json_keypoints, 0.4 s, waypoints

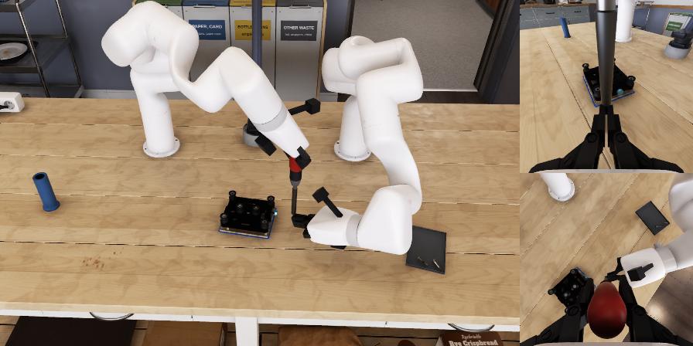R 489 118 296, -29 41 -86, 80 60 1, 34. L 504 139 94, -51 -79 -35, -84 55 0, 3. Camera 1351 71 936, -78 -4 -63, -4 100 -1
{"right": {"points": [524.7, 68.8, 399.6, 467.5, 101.4, 295.7, 511.2, 133.9, 296.1]}, "left": {"points": [565.2, 233.4, 135.0, 494.1, 145.3, 93.5, 513.2, 132.8, 93.5]}}

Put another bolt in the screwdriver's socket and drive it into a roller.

{"right": {"points": [529.2, 71.2, 398.7, 482.7, 110.9, 295.0, 497.9, 124.0, 295.1]}, "left": {"points": [572.2, 227.3, 134.0, 496.3, 143.6, 92.5, 512.2, 131.5, 92.5]}}
